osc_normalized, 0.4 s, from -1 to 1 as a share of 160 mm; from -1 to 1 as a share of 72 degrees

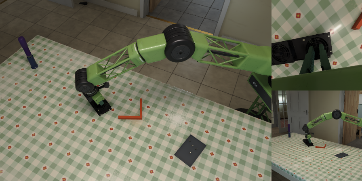R 1064 -193 34, -23 -10 -97, -41 91 0, 17. Base. Camera 1068 584 1084, -16 -60 -78, -97 25 0

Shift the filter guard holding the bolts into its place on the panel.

[0.000, 0.000, 0.000, 0.000, 0.000, 0.000, 1.00, 0.000, 0.000, 0.000]
